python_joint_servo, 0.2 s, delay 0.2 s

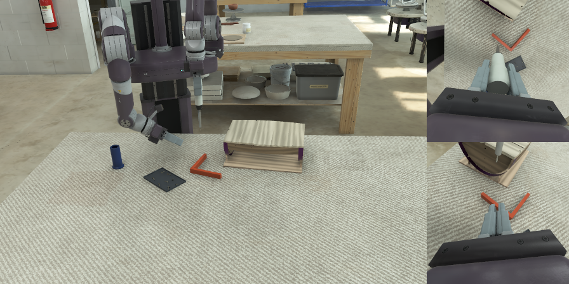R joints 0 59 43 93 -74 -59 138, 326 -7 114, 10 83 -55, 94 11 33, 6. L joints -22 3 30 120 1 26 -79, 318 85 316, 0 0 -100, 98 -17 0, 34. Torso joints 831. Base. Camera 1728 -164 841, -87 18 -46, 23 97 -4
right.servo_j([0.008, 1.030, 0.755, 1.630, -1.286, -1.033, 2.416])
right.gripper.move(0.006)
left.servo_j([-0.379, 0.050, 0.530, 2.097, 0.009, 0.461, -1.378])
left.gripper.move(0.034)
torso.move(0.831)
base.move(0.000, 0.000, 0.000)

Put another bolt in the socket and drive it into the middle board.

right.servo_j([0.067, 0.960, 0.771, 1.537, -1.525, -0.878, 1.845])
right.gripper.move(0.008)
left.servo_j([-0.114, -0.081, 0.517, 2.219, 0.002, 0.487, -1.613])
left.gripper.move(0.024)
